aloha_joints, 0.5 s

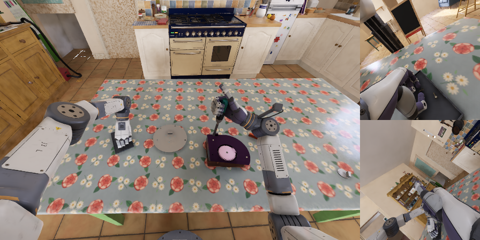R joints 14 17 1 103 111 -62 20, 505 -109 1065, -28 94 18, 95 25 19, 0, tips 68 94 79, 22 42 73, 5 38 70, -11 35 67, -27 38 68. L joints 78 19 -127 33 -55 97 23, 556 318 759, -3 17 -99, 98 20 0, 5, tips 18 -33 107, 18 -61 108, 6 -44 74, -10 -40 66, -21 -39 60. Torso joints 683. Base. Camera 130 0 1394, 68 0 -73, 0 -100 0
[1.365, 0.330, -2.217, 0.573, -0.952, 1.692, 0.407, 0.05, 0.018, -0.033, 0.107, 0.018, -0.061, 0.108, 0.006, -0.044, 0.074, -0.010, -0.040, 0.066, -0.021, -0.039, 0.060, 0.244, 0.294, 0.019, 1.792, 1.946, -1.090, 0.344, 0.00, 0.068, 0.094, 0.079, 0.022, 0.042, 0.073, 0.005, 0.038, 0.070, -0.011, 0.035, 0.067, -0.027, 0.038, 0.068, 0.683, 0.000, 0.000, 0.000]

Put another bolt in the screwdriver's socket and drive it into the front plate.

[1.353, 0.322, -2.216, 0.553, -0.952, 1.692, 0.397, 0.05, 0.018, -0.032, 0.107, 0.018, -0.062, 0.108, 0.006, -0.044, 0.073, -0.010, -0.040, 0.066, -0.021, -0.039, 0.060, 0.246, 0.296, 0.017, 1.792, 1.942, -1.089, 0.346, 0.00, 0.064, 0.096, 0.079, 0.022, 0.042, 0.070, 0.005, 0.039, 0.064, -0.012, 0.037, 0.063, -0.027, 0.039, 0.064, 0.683, 0.000, 0.000, 0.000]
